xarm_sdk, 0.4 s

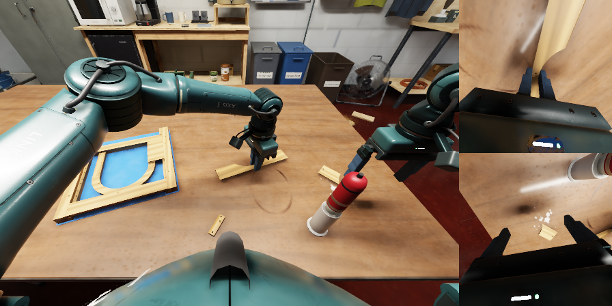R 361 -339 113, 0 1 -100, 0 100 1, 110. L 477 -82 22, 0 0 -100, 92 38 0, 15. Base. Head 0 44. Camera 112 0 425, 72 0 -69, 0 -100 0
right.set_servo_cartesian([361.0, -339.2, 112.8, 179.5, 0.0, 180.0])
right.set_gripper_position(850)
left.set_servo_cartesian([477.5, -82.5, 21.5, 179.8, -0.2, 112.5])
left.set_gripper_position(114)
base.move(0.0, 0.0, 0.0)
head.move(0.1, 44.0)

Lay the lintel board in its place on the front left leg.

right.set_servo_cartesian([360.9, -339.1, 112.9, 179.6, -0.2, 180.0])
left.set_servo_cartesian([473.7, -69.7, 59.6, 179.8, -0.2, 112.5])
left.set_gripper_position(78)
